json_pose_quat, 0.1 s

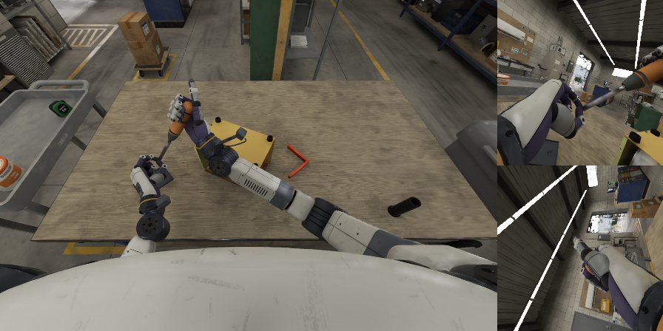R 497 207 429, -8 68 73, 99 15 -3, 0, tips 67 94 79, 21 36 73, 5 32 67, -11 29 65, -28 41 73. L 453 296 224, 94 -19 -28, -31 -80 -51, 0, tips 17 -43 105, 19 -54 109, 7 -44 66, -10 -42 59, -22 -41 54. Base. Head 0 58. Camera 119 1 718, 53 0 -85, 0 -100 0
{"right": {"position": [0.497, 0.207, 0.429], "rotation": [0.709, -0.249, -0.267, -0.603], "gripper": 0.000, "thumb": [0.067, 0.094, 0.079], "index": [0.021, 0.036, 0.073], "middle": [0.005, 0.032, 0.067], "ring": [-0.011, 0.029, 0.065], "little": [-0.028, 0.041, 0.073]}, "left": {"position": [0.453, 0.296, 0.224], "rotation": [0.110, -0.744, 0.298, -0.588], "gripper": 0.000, "thumb": [0.017, -0.043, 0.105], "index": [0.019, -0.054, 0.109], "middle": [0.007, -0.044, 0.066], "ring": [-0.010, -0.042, 0.059], "little": [-0.022, -0.041, 0.054]}, "base": [0.000, 0.000, 0.000], "head": [-0.001, 1.011]}

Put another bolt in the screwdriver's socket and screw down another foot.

{"right": {"position": [0.496, 0.208, 0.430], "rotation": [0.711, -0.248, -0.262, -0.603], "thumb": [0.064, 0.096, 0.080], "index": [0.022, 0.037, 0.069], "middle": [0.005, 0.035, 0.060], "ring": [-0.012, 0.033, 0.060], "little": [-0.028, 0.042, 0.071]}, "left": {"position": [0.453, 0.294, 0.224], "rotation": [0.041, -0.750, 0.339, -0.566], "thumb": [0.018, -0.045, 0.104], "index": [0.020, -0.049, 0.106], "middle": [0.007, -0.044, 0.068], "ring": [-0.010, -0.041, 0.060], "little": [-0.021, -0.040, 0.055]}}
